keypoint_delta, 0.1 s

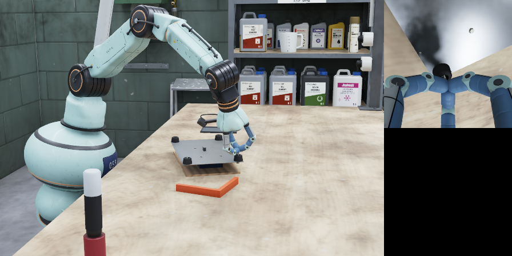R 137 415 1584, 22 94 27, 61 -34 72, 0, tips 0 -8 132, 7 4 132, -6 4 132. Base. Camera 1244, 0 21 98, 100 1 0

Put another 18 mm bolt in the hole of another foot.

R500502499t500501499i499500500m501499499 B500500500
